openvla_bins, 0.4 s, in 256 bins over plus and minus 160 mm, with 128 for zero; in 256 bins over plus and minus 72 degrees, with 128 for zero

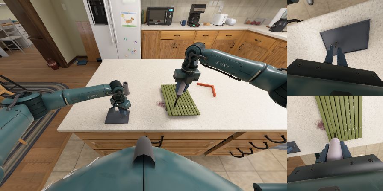R 208 -33 539, -1 70 72, 100 -2 3, 33. L -132 110 618, 0 71 71, -89 -32 32, 13. Base. Head 0 45. Camera 551, 0 -71 -71

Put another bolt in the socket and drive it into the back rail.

128 134 134 128 128 128 1 128 128 128 128 128 128 31 128 128 128 128 128
